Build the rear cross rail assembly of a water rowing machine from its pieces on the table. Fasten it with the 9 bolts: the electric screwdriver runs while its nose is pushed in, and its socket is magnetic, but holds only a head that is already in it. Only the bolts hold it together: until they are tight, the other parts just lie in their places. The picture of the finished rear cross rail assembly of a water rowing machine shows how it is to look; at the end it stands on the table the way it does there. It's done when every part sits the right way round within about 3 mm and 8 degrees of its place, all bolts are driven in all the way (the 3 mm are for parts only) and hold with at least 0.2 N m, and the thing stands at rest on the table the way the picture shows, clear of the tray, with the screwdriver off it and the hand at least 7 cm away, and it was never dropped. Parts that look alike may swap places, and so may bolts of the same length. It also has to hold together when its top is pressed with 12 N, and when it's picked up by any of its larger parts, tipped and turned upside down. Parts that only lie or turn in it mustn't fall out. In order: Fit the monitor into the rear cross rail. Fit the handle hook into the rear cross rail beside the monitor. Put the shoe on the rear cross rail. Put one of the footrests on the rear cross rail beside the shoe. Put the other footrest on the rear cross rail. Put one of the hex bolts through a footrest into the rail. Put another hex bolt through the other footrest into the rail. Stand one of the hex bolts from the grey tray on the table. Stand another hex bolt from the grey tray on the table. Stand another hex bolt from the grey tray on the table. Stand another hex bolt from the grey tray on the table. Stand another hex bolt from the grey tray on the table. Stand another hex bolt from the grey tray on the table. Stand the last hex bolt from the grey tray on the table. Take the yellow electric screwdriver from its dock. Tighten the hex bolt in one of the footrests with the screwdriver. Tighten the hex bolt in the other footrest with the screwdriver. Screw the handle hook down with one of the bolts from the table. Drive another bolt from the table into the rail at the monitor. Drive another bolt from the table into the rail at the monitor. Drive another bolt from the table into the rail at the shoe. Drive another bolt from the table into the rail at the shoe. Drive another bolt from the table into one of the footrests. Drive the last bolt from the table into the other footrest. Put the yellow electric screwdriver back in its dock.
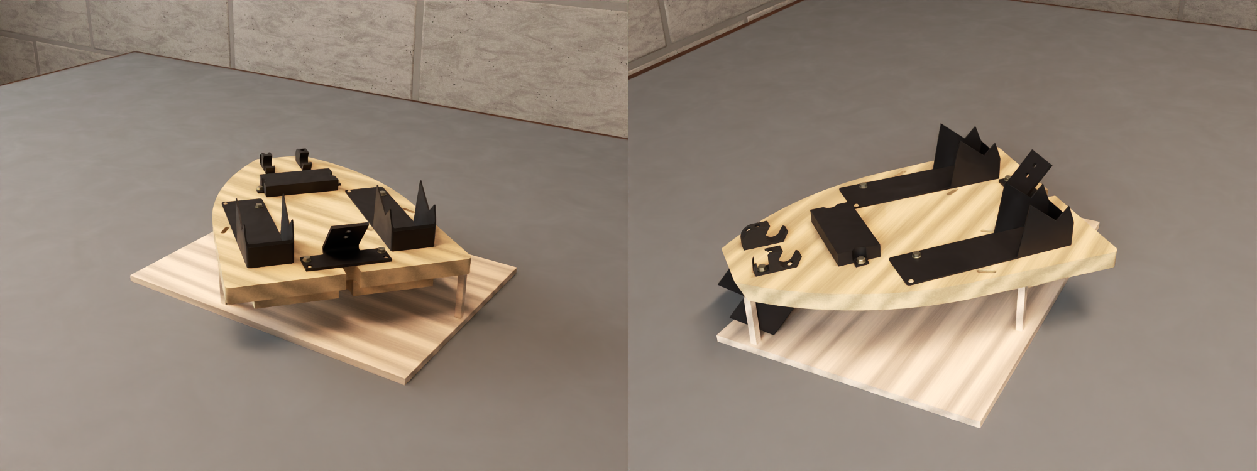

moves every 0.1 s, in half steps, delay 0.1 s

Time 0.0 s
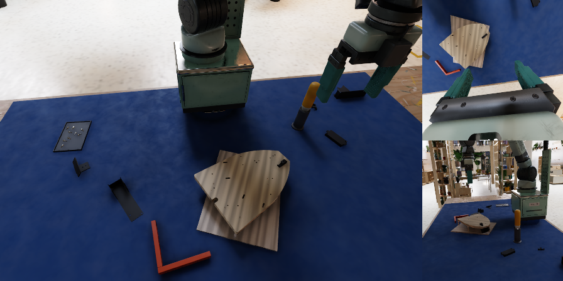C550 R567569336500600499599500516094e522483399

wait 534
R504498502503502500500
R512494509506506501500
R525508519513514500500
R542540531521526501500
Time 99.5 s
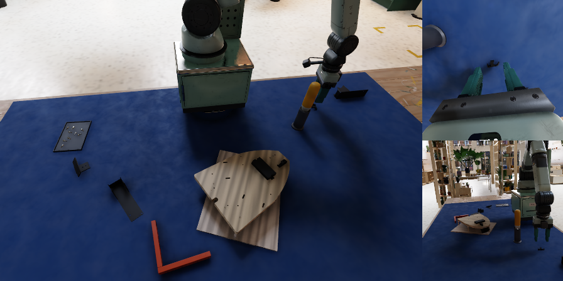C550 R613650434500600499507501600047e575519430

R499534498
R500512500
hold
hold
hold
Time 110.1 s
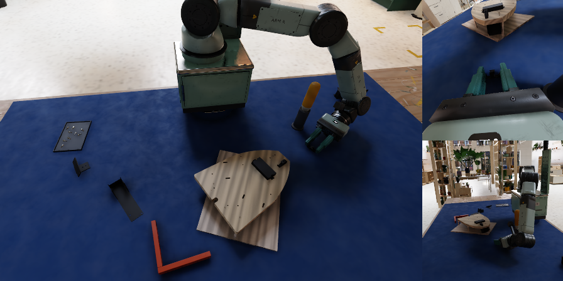C550 R593655374427539443438499579034e586568420

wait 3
R499502498500500500515
R499502498500500500513
hold
hold
R500500500
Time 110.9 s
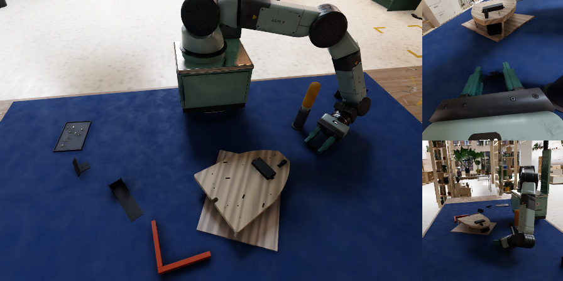C550 R593655374427539443438499579047e586569420

hold
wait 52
R500492500
R500474500
R498464501503508495497
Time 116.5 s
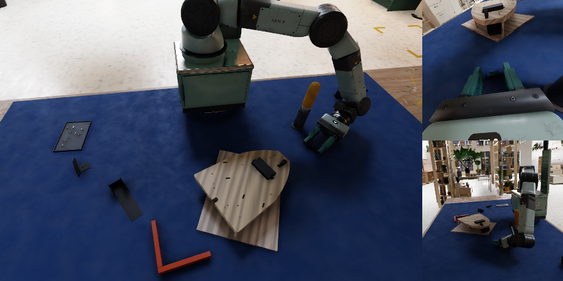C550 R592653374427538443438499579047e586566420

R498464504509528485507
R497472505513546477490
R498484507513556472496
R498496507512560467493
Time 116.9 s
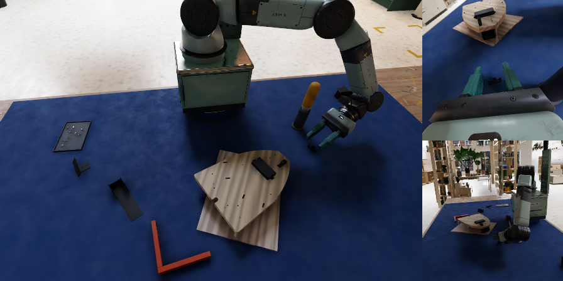C550 R592647375422554469463500593038e584557410

R499500506510558467500
R502500506506558465494
R504502505501560466500
R505502503498560466497
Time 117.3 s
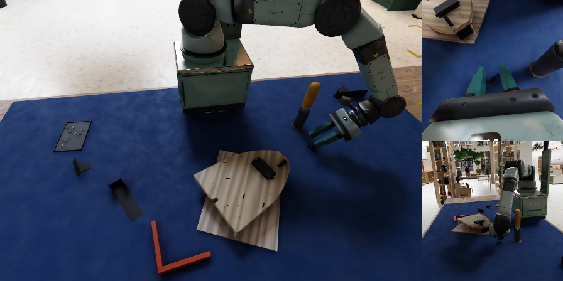C550 R592647376430571500500500600033e577548397

R506502501494558467500
R509502498490560467496
R509504498487560467500
R508504494484558470497
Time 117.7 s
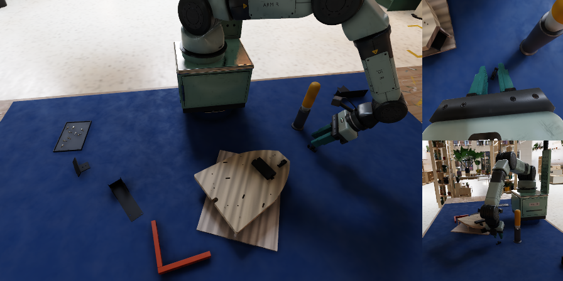C550 R593648376454586521543500590026e570536388

R508506494481556472500
R508512494481548479500e484462502
R505518493485536484500
R502520496491520492500
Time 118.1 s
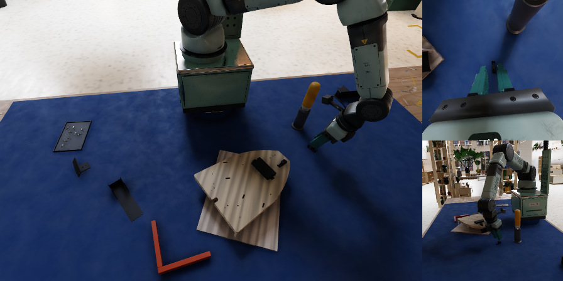C550 R595650375480596522574500568023e565528387

R500510497496508495500
R500504500499502498503
hold
R500500500500500500496
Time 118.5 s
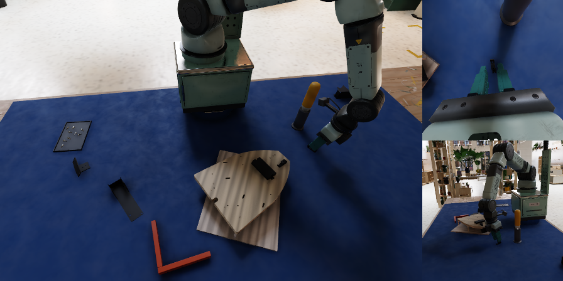C550 R595652374484597520578500563026e565528387

hold
hold
hold
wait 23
R501508502
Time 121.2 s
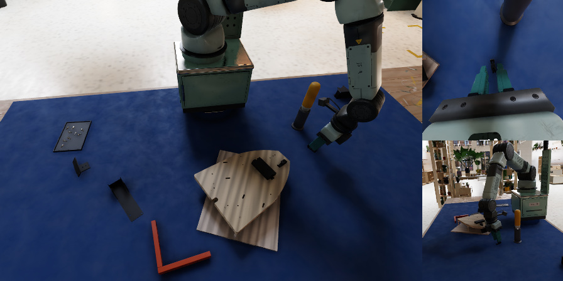C550 R595652374485597520578499563022e565528387

R501518502500500503500
R501524502
R500522500500500500478
R500516500
